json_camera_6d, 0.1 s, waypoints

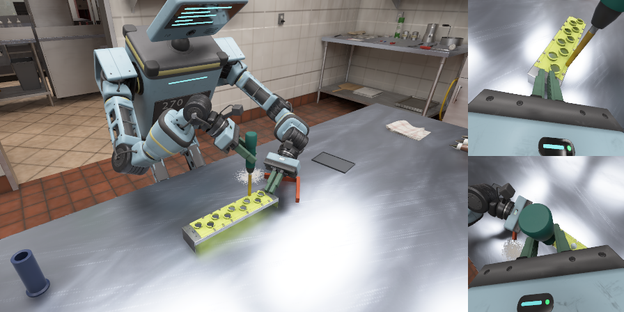R 53 -1 832, 73 61 30, -6 49 -87, 29. L 117 108 912, -47 80 -37, -83 -27 48, 7. Base. Camera 601, 0 -87 -49
{"right": {"position": [0.053, -0.001, 0.832], "rotation": [0.677, -0.619, -0.398, -0.059, 0.493, -0.868], "gripper": 0.029}, "left": {"position": [0.117, 0.108, 0.912], "rotation": [-0.287, -0.535, -0.795, -0.834, -0.269, 0.482], "gripper": 0.007}, "base": [0.000, 0.000, 0.000]}

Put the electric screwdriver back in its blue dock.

{"right": {"position": [0.054, -0.004, 0.829], "rotation": [0.683, -0.615, -0.393, -0.059, 0.490, -0.870], "gripper": 0.000}, "left": {"position": [0.117, 0.113, 0.914], "rotation": [-0.292, -0.524, -0.800, -0.832, -0.274, 0.483], "gripper": 0.009}, "base": [0.000, 0.000, 0.000]}
